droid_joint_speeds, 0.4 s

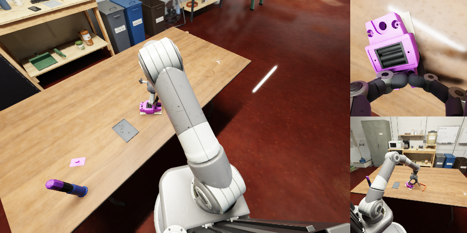R joints -24 47 -20 84 4 73 5, 633 149 55, -17 10 -98, 85 -49 -19, 0, tips 0 -13 158, 30 117 164, 0 8 160, -30 117 164. Torso joints 677. Base. Camera 10 143 775, 56 -11 -82, -19 -98 0

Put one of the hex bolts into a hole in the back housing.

[-0.02, 0.00, -0.03, 0.00, 0.02, 0.01, -0.02, 1.00, 0.000, 0.000, 0.000, 0.000, 0.000, 0.000, 0.000, 0.000, 0.000, 0.000, 0.000, 0.000, -0.009, 0.000, 0.000, 0.000]
